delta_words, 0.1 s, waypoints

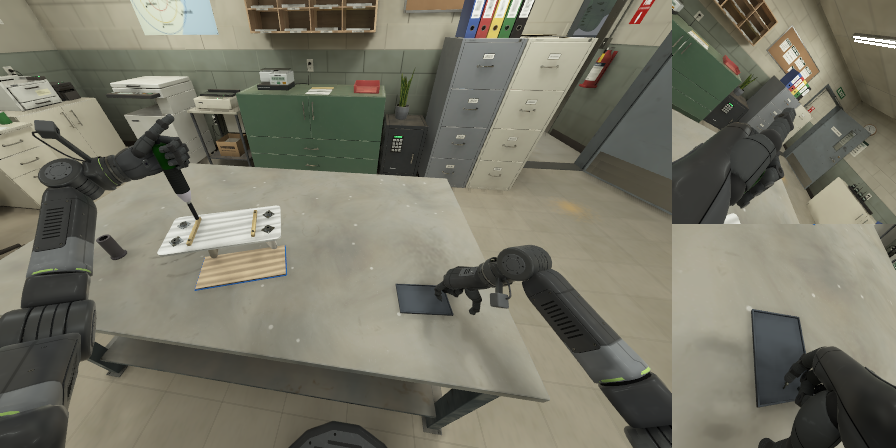R 328 577 328, 16 98 -12, -76 20 62, 47, tips 15 4 123, 15 89 124, 6 44 74, -10 41 66, -21 39 59. L -339 203 494, 100 0 -8, -8 13 -99, 0, tips 65 -95 80, 22 -37 71, 5 -38 74, -11 -34 73, -28 -44 76. Base. Head 7 38. Camera 1375, 0 65 76, 100 1 0

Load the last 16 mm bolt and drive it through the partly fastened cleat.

R left 4 up 12 away 4 tipaway 1 ccw 11 tipleft 2 close 3t500502496i500496493m500500500r499500499l500501499 L down 6 away 2 tipnear 1 tipright 1 open 1t499499500i500499496m500499494r500499496l500500498 B500500500 E502500
